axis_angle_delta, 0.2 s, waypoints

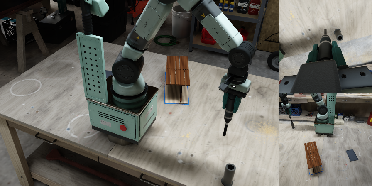R 11 -460 306, 1 0 -100, -12 -99 0, 31. Camera -928 -554 1003, 72 37 -58, 45 -89 -1

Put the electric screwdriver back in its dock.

position: -4.8 -3.0 -0.5; rotation: -0.09 0.28 -0.96 1.1; gripper: 2.1
